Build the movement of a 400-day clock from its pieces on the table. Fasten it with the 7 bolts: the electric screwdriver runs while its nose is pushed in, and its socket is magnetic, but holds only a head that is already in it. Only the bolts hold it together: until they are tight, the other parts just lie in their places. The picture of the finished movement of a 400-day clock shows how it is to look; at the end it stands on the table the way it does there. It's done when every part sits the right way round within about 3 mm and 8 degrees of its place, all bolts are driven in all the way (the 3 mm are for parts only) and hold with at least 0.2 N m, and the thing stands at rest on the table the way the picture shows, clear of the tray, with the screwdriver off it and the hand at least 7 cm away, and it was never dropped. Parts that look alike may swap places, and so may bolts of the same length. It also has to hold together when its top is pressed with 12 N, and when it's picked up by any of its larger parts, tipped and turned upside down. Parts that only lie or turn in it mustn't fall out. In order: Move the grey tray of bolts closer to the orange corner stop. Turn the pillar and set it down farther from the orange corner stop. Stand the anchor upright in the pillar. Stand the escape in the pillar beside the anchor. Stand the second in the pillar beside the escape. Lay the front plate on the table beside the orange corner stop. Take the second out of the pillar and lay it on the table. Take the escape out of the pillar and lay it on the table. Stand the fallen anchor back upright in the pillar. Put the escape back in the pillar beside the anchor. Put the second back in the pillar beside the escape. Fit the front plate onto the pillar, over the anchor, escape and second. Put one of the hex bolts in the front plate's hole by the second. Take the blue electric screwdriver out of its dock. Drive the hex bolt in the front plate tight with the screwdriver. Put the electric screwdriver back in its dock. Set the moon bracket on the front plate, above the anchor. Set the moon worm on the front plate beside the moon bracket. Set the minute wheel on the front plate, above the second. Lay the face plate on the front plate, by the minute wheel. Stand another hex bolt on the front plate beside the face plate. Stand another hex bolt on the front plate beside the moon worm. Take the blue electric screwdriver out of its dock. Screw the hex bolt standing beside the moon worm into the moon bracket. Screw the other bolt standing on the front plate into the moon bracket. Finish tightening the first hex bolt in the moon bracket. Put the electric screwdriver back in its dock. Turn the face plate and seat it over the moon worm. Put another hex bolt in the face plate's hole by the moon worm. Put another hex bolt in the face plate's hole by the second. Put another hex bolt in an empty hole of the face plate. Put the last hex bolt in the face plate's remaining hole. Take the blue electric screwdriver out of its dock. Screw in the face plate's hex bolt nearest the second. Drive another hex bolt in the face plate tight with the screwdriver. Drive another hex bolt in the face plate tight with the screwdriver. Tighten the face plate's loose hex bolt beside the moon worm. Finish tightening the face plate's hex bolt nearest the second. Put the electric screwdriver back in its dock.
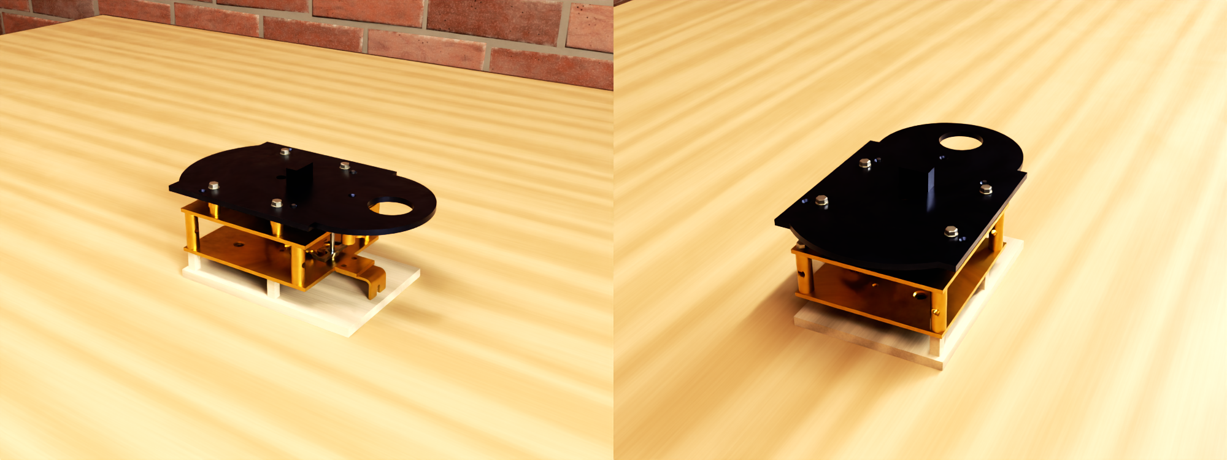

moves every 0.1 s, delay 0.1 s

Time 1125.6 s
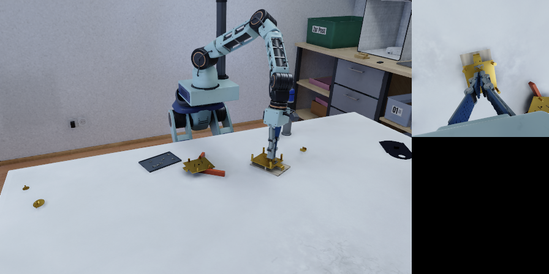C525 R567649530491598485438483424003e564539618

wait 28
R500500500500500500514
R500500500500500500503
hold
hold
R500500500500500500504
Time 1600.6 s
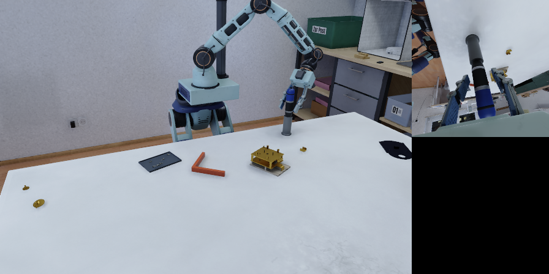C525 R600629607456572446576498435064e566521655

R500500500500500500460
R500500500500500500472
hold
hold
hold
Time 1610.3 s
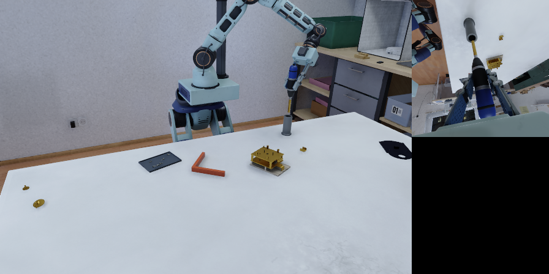C525 R600603607456572446576498435034e554511656

R495493493
R489488484
R484485476500501500500
R479484468
R477484462
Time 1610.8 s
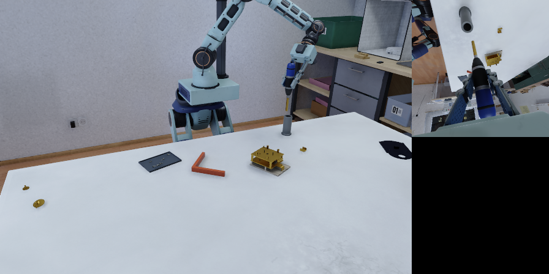C525 R595598599455572447575498434034e550508654

R474487458
R472491457
R471496456499501501500
R472501456
R474507457
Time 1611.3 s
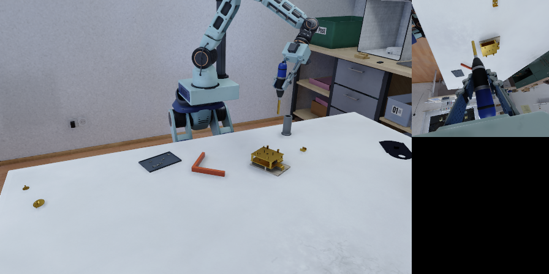C525 R580593575454572447574498433034e542504649

R473510457
R475515460499500500500
R477520464499501500500
R482523471
R487524479
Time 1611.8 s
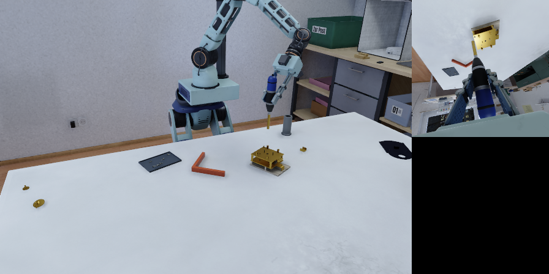C525 R568600555453571447574498433034e542506640

R493522488
R497519494
R500514499
R500509501
R500504501
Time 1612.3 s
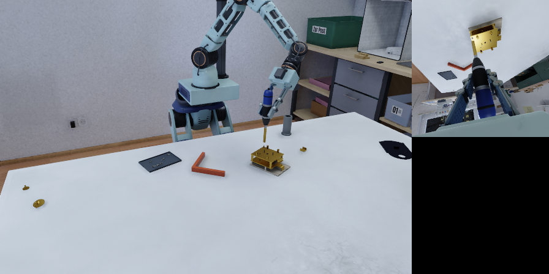C525 R564612548453571447574498432034e546511635

hold
hold
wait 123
R500500500
R500501500
R500502499
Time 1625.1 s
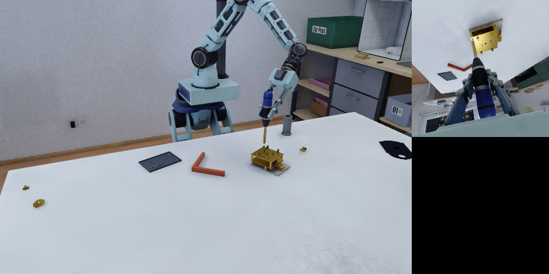C525 R564613548454571447574498433034e547511635

R500503499
R501502499
R501501500
R500500500
hold
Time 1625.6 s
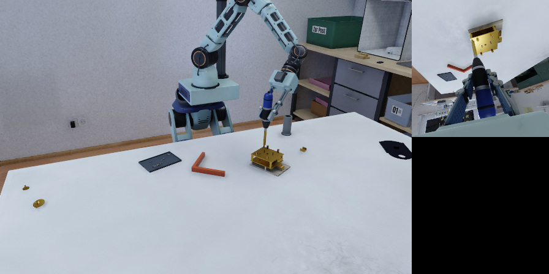C525 R564615548454571447574498432034e548512634

hold
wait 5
R500499500501500499500
R499499498
R498498498501500499500
hold
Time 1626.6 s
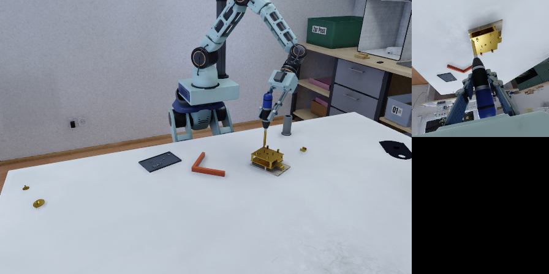C525 R564615547454572447574498433034e547512634

hold
hold
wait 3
R500500501
hold
hold
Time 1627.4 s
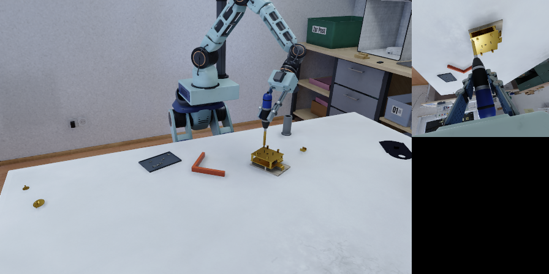C525 R563615547455572448574498432034e547511634

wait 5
R500500500
R500503500
R500503500
hold
hold
hold
hold
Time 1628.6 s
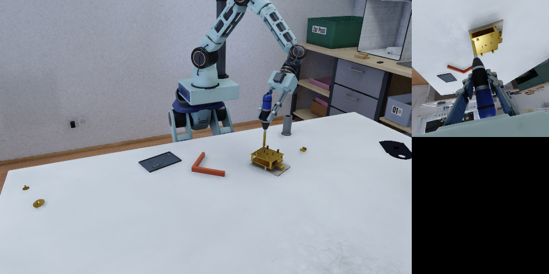C525 R563616547454572448574498432034e547512633

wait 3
R500500501
R500499501
hold
R499499499
hold
hold
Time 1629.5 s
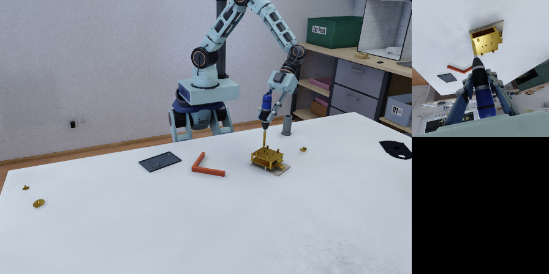C525 R563616547455572448574498433034e547512634

R500499500
R501500501
hold
R501501501
R501501502
R502500502
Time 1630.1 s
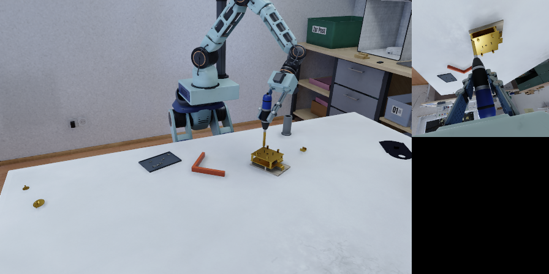C525 R563616547454572448574498432034e547512634

hold
hold
R501501501
R501500502
R500500501
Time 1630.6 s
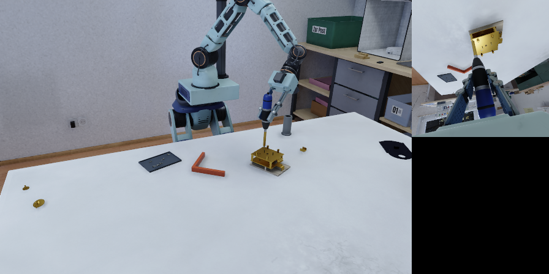C525 R564616548454572447574497432034e548512634

hold
R499500499
R499500499
hold
hold
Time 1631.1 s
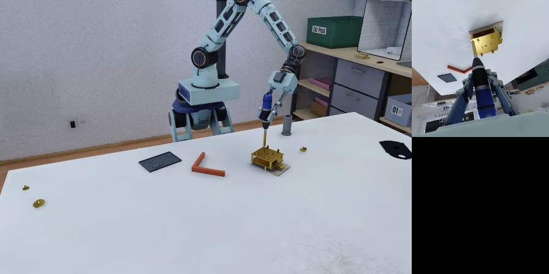C525 R563616548455572448574497433034e547512634

hold
hold
Re508502509
R500499500
hold
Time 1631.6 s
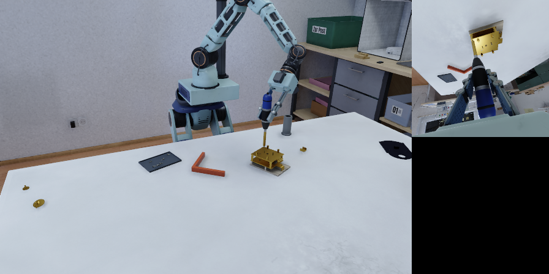C525 R563616548455572448574498432034e548512635

R500500499
hold
R501499499
hold
hold
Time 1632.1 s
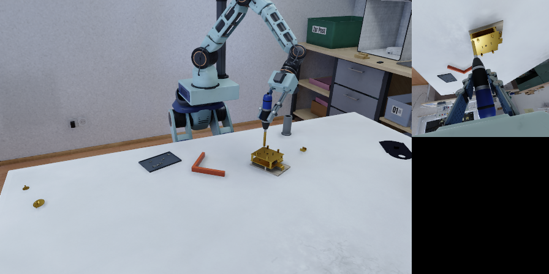C525 R563616547454572448574498432034e549512636

R500500500
hold
R500500501
R499500501
hold
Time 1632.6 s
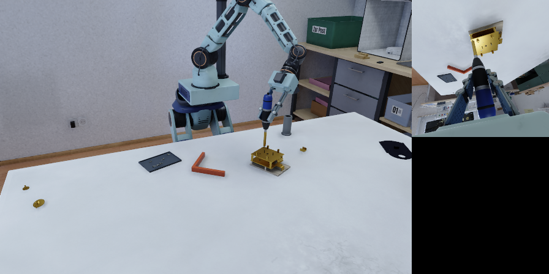C525 R564616547455572448574498433034e549513636

R499501501
R499500502
R498500502
hold
hold
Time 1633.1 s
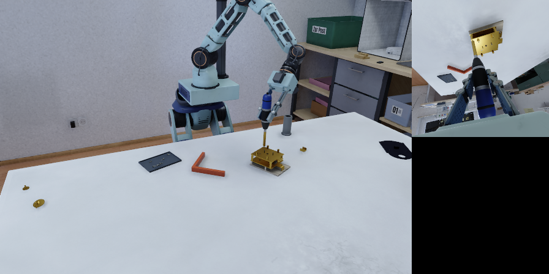C525 R563616548455572447574497433034e549512637

hold
hold
R500500500
R501500500
R501500499
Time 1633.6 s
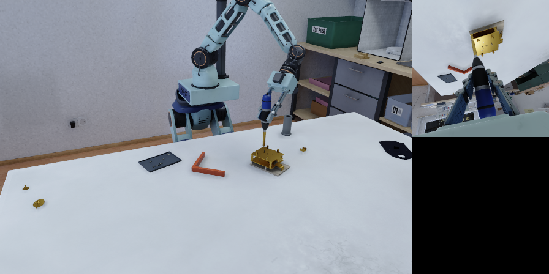C525 R563616548455572448574497433034e549512636

hold
hold
R500500500
hold
Re510502509
hold
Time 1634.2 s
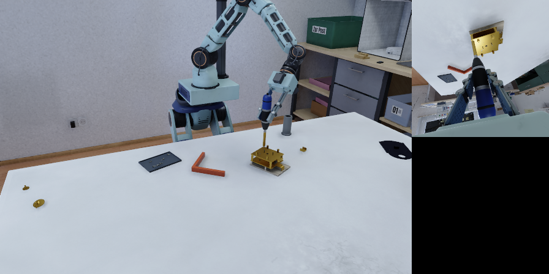C525 R563616548455572448574498432034e549512636

hold
hold
hold
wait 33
R499500500
hold
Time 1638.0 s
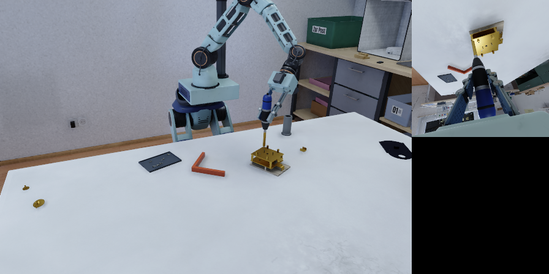C525 R563616548455572448574498432034e552513638

R499499499
hold
R500500499
R500500499
R501500499
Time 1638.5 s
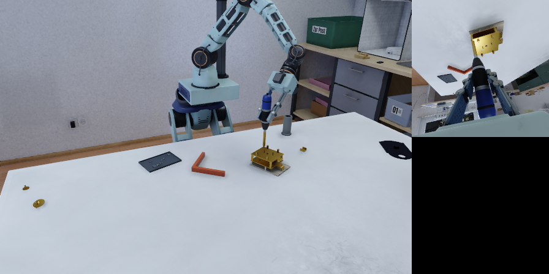C525 R563616548455573448574498432034e551513638

hold
R501500499
R501500500
hold
R501500501
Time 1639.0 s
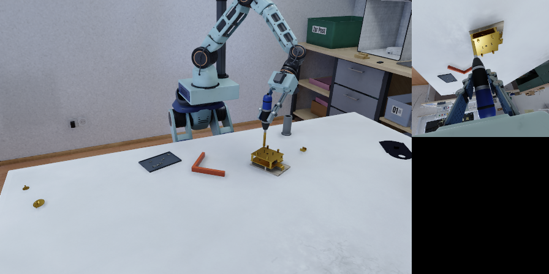C525 R563616547454573448574498432034e552513638

hold
R500499501
hold
R500500500
R500500499
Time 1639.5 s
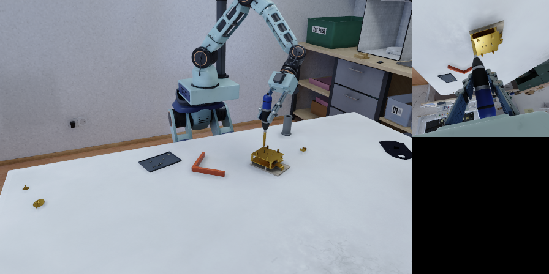C525 R563616548454572448574498433034e552513638

hold
hold
hold
hold
Re506503507
hold
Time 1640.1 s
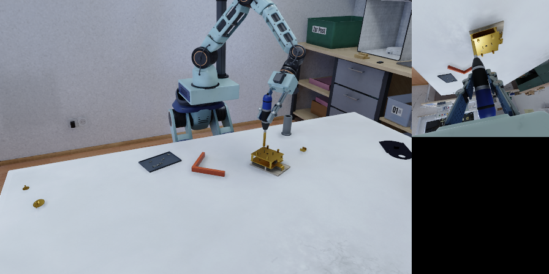C525 R563616548455572448574498432034e552513638

R500501500
R500502500
R500503500
hold
R500503499
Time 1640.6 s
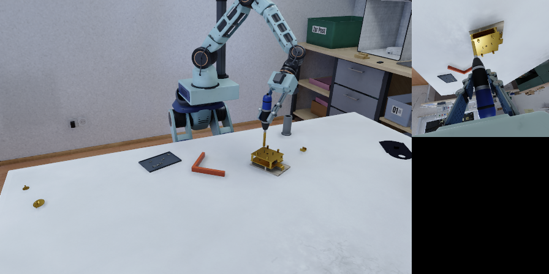C525 R563617548454572448574498432034e553514640

R500503499
hold
R500503500
R500504500
hold
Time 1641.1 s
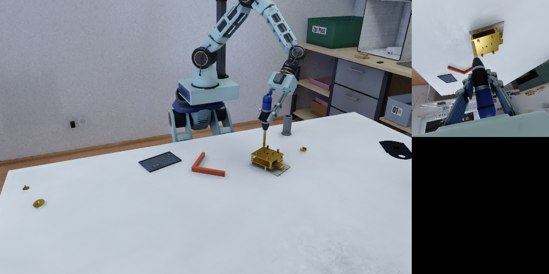C525 R563617548455572448574498432034e554514640

hold
hold
hold
hold
hold
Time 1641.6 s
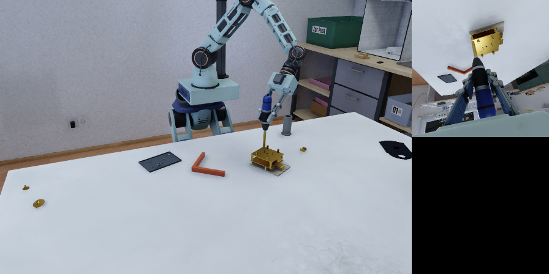C525 R563617548454572448574498433034e554514640

hold
Re506503504
hold
hold
hold
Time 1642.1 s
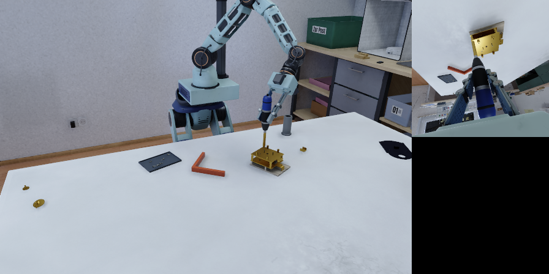C525 R563617548455572448574498432034e555514641

hold
hold
hold
hold
hold
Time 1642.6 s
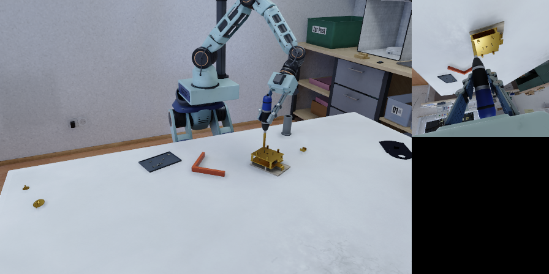C525 R563617548454572448574498432034e555515641

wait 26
R500504499
R500507499
R500508500
R500508500
R500509499
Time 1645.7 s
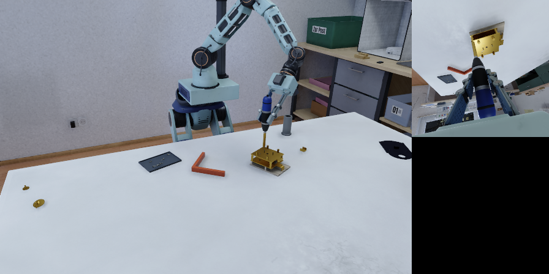C525 R563618548455572448574498433034e555515641

R500510499
R500511499
hold
R500512499
hold
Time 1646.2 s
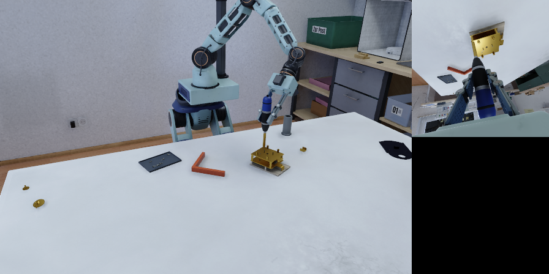C525 R563618548454572448574498433034e556515641

hold
hold
hold
hold
hold
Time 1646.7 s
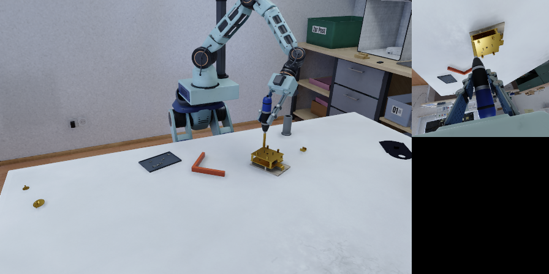C525 R563619548454572448574498433034e556515641

R500512499
hold
hold
hold
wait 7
Re513508508
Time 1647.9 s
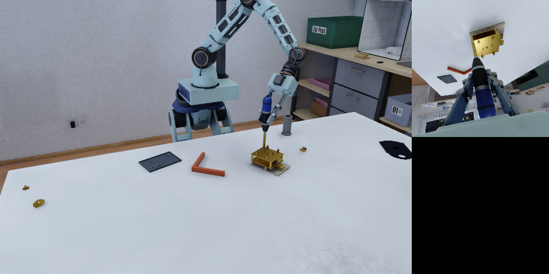C525 R563619548454572448574498433034e556515641

hold
R500497500
R500467500
R499456500
R499481500
